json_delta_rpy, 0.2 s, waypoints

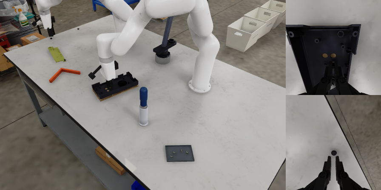R 361 -803 52, 0 0 -100, -50 -87 0, 11. L 433 -21 43, 1 1 -100, -23 -97 -1, 5. Camera 1011 800 818, -54 -52 -66, -70 72 0

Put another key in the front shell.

{"right": {"position": {"x": -0.1, "y": -0.2, "z": 0.0}}, "left": {"position": {"x": 0.6, "y": 0.5, "z": -0.9}, "rotation": {"roll": 0.0, "pitch": 0.0, "yaw": 0.1}, "grip": 0.04}}
